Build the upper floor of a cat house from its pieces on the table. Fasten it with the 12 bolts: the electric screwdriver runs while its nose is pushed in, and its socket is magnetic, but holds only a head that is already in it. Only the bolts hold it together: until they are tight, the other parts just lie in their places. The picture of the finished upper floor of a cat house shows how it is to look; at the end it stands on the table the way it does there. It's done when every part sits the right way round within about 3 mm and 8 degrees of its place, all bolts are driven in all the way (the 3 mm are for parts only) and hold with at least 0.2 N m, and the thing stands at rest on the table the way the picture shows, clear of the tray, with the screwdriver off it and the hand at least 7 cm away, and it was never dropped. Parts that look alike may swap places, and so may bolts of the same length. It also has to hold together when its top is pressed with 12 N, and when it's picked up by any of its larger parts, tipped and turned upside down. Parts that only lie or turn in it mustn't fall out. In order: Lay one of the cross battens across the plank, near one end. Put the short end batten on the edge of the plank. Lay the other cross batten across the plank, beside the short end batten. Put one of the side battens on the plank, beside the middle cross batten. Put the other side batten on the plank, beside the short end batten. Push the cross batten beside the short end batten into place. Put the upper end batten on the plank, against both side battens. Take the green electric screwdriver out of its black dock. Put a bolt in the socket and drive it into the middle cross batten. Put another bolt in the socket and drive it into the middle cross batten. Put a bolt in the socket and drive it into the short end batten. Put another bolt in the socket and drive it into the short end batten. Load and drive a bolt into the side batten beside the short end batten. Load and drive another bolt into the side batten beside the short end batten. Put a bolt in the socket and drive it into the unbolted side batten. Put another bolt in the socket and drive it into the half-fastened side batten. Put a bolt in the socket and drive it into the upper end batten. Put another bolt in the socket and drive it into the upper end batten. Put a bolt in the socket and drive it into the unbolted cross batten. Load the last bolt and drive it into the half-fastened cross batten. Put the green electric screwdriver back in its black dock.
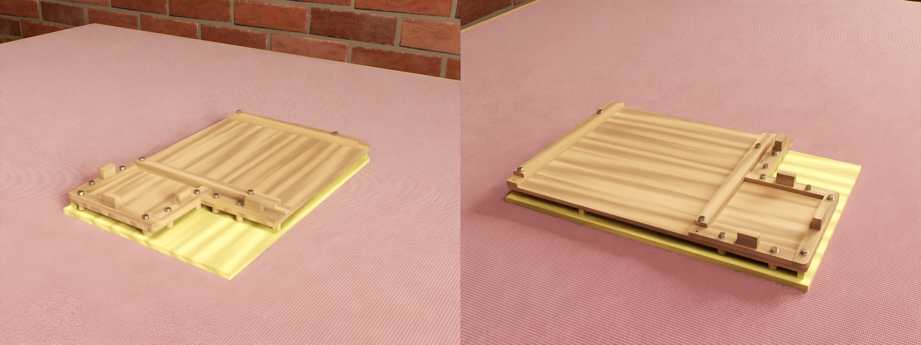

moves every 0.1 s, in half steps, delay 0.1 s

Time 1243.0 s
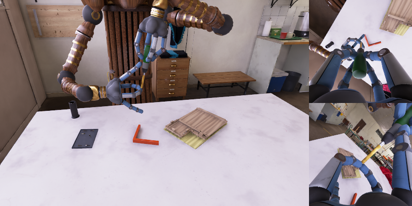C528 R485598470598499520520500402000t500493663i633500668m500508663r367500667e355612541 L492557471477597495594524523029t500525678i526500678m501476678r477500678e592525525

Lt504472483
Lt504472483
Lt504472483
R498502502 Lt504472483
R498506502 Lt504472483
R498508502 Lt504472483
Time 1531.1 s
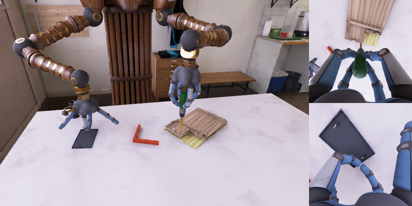C528 R414649455500600500484500599004t500488663i643500660m500512663r354500657e326556507 L535602442498600500597502522030t500525678i526500678m501476678r477500678e595538529

Lt504472482
Lt504472483
Lt504472483
Lt504472483
Lt504472482
Lt504472482
Lt504472483
Lt504472483
Lt504472483
L500500504t504472482
L501504506t504472482
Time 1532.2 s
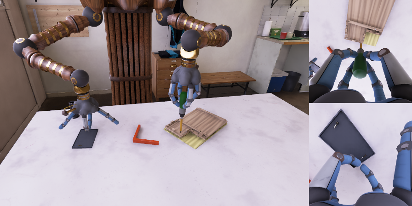C528 R414649455500600500484500599004t500488663i643500660m500512663r354500657e326556507 L535602442498600500597502522030t500525678i526500678m501476678r477500678e595538529

L499504506t504472483
L498504504t504472483
L498504502t504472483
L500504502t504472482
L500504502t504472482
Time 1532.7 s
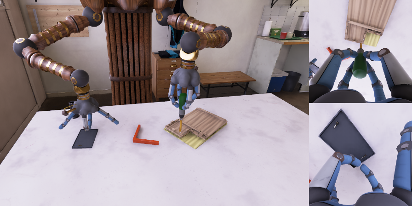C528 R414649455500600500484500599004t500488663i643500660m500512663r354500657e326556507 L534604443498600500597502522030t500525678i526500678m501476678r477500678e595539530

L498504502t504472483
Lt504472483i457501470
L500500504t504472483
Lt504472483
Lt504472483
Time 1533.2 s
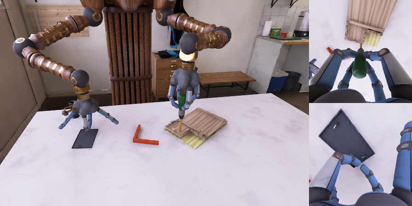C528 R414649455500600500484500599004t500488663i643500660m500512663r354500657e326556507 L534605443498600500597502522030t500525678i526500678m501476678r477500678e595540529

Lt504472483
Lt504472483
Lt504472483
Lt504472483
Lt504472483
Lt504472483
Lt504472483
Lt504472483
Lt504472483
Lt504472483
Lt504472483
Lt504472483
Lt504472483
Lt504472483
Lt504472483
